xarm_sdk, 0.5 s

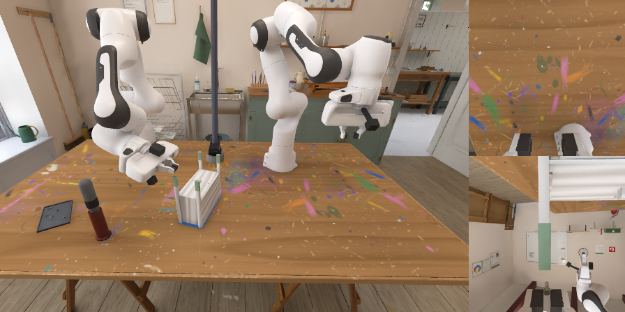R 496 -90 232, 27 91 -31, -96 28 1, 6. L 430 491 330, 1 0 -100, 0 -100 0, 27. Camera 1107 109 591, -89 0 -45, -1 100 1
right.set_servo_cartesian([495.8, -90.1, 232.0, 178.4, 71.7, -108.0])
right.set_gripper_position(65)
left.set_servo_cartesian([429.6, 490.9, 330.3, 179.9, -0.3, -0.1])
left.set_gripper_position(290)

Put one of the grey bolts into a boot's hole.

right.set_servo_cartesian([496.6, -89.0, 223.8, 177.8, 71.9, -108.7])
right.set_gripper_position(4)
left.set_servo_cartesian([429.5, 491.0, 330.3, 179.8, -0.3, -0.1])
